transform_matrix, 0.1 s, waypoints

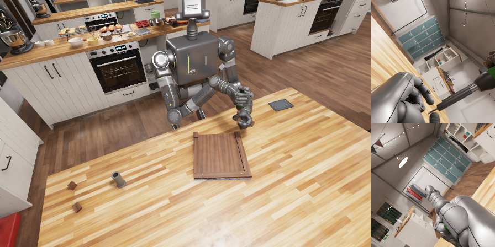R 509 71 359, 68 73 3, 73 -68 5, 0, tips 66 95 80, 22 41 72, 5 39 71, -11 36 69, -28 42 74. L 470 20 177, 9 -98 19, -100 -10 -1, 6, tips 17 -33 106, 18 -62 108, 6 -44 72, -10 -40 65, -21 -38 58. Base. Camera 1011 -471 850, -68 25 -69, 41 91 -7
right matrix: -0.062 0.732 0.679 0.509 0.011 -0.680 0.734 0.071 0.998 0.053 0.034 0.359; gripper: 0.000; thumb: 0.066 0.095 0.080; index: 0.022 0.041 0.072; middle: 0.005 0.039 0.071; ring: -0.011 0.036 0.069; little: -0.028 0.042 0.074
left matrix: -0.028 -0.995 0.094 0.470 0.185 -0.098 -0.978 0.020 0.982 -0.010 0.187 0.177; gripper: 0.006; thumb: 0.017 -0.033 0.106; index: 0.018 -0.062 0.108; middle: 0.006 -0.044 0.072; ring: -0.010 -0.040 0.065; little: -0.021 -0.038 0.058
base: 0.000 0.000 0.000

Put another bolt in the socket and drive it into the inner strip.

right matrix: -0.056 0.730 0.681 0.509 0.017 -0.681 0.732 0.065 0.998 0.052 0.026 0.366; thumb: 0.063 0.097 0.080; index: 0.022 0.042 0.069; middle: 0.006 0.041 0.067; ring: -0.011 0.038 0.066; little: -0.029 0.043 0.072
left matrix: -0.038 -0.998 0.058 0.469 0.144 -0.063 -0.988 0.041 0.989 -0.029 0.147 0.176; gripper: 0.005; thumb: 0.018 -0.032 0.107; middle: 0.006 -0.044 0.074; ring: -0.010 -0.040 0.066; little: -0.021 -0.038 0.059
base: 0.000 -0.001 0.000
